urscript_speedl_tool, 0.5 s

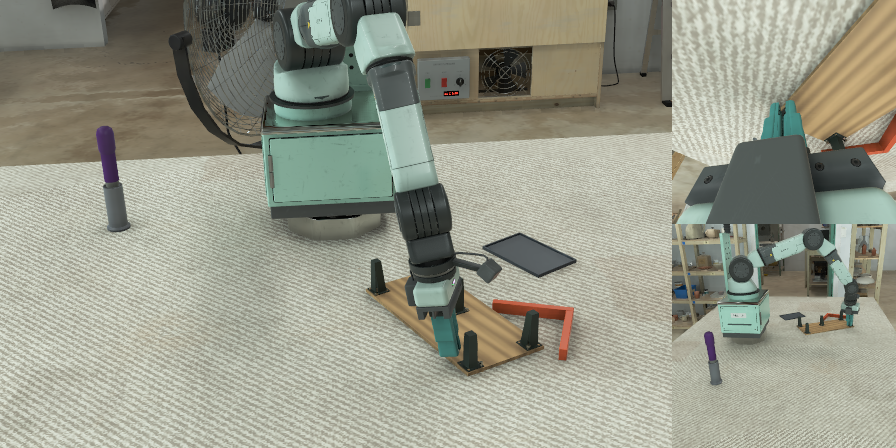R 136 803 1269, 17 98 -5, 29 0 96, 7. Camera 840, -2 42 91, 100 4 0

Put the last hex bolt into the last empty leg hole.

speedl(in_tool([-0.002, 0.000, 0.008, 0.00, 0.00, 0.00]), a=5)
rq_move(234)
